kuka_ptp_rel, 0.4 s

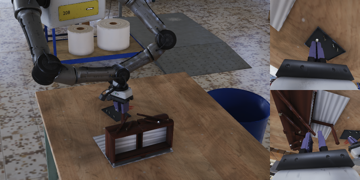R joints 54 13 -95 93 49 -76 -17, 412 30 210, 9 5 -99, -97 -21 -10, 20. L joints 39 32 -124 108 9 -71 -128, 179 163 67, 20 7 -98, -87 -45 -21, 2. Torso joints 582. Base. Camera 1778 -906 1174, -71 52 -46, 58 81 2

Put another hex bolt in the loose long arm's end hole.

R: PTP_REL {A1 3.17, A2 0.81, A3 -7.43, A4 2.38, A5 3.68, A6 3.73, A7 -23.60}
L: PTP_REL {A1 -6.57, A2 -1.78, A3 7.08, A4 -1.45, A5 -23.45, A6 -3.00, A7 19.35}
L: GRIP(3.3)
SET_torso({t1 1.3})
